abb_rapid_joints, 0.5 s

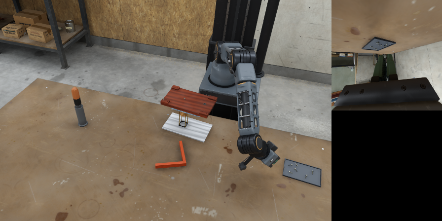R joints -18 61 64 44 78 46, 537 292 87, -43 58 -69, -75 -66 -8, 6. Torso joints 460. Base. Camera 1387 123 979, -72 -24 -65, -32 95 0
MoveAbsJ [-18.2,61.5,63.7,44.3,78.0,46.4], vmax, fine, tool0;
g_MoveTo 5.9;
Set_torso [459.6];
Set_base [0.0,0.0,0.0];

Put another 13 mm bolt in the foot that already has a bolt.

MoveAbsJ [-9.5,47.4,78.7,32.5,71.8,37.8], vmax, fine, tool0;
g_MoveTo 0.1;
Set_base [0.1,0.0,0.0];
